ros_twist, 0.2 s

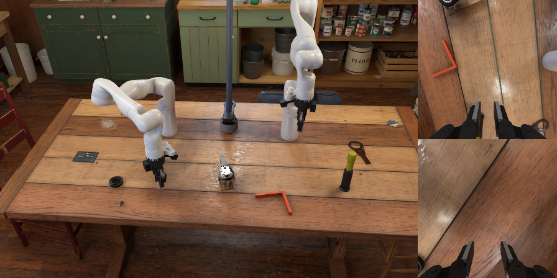R 598 -258 899, 0 0 -100, 81 59 0, 40. L 369 339 1050, 1 0 -100, -99 17 -1, 20. Camera 1814 136 2060, -79 -11 -60, -11 99 -4

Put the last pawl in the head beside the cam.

right_twist: {linear: {x: 0.056, y: -0.094, z: -0.005}, angular: {x: 0.03, y: -0.01, z: 0.69}}
right_gripper: {position: 0.043}
left_twist: {linear: {x: 0.000, y: 0.000, z: 0.000}, angular: {x: 0.00, y: 0.00, z: 0.00}}
left_gripper: {position: 0.020}
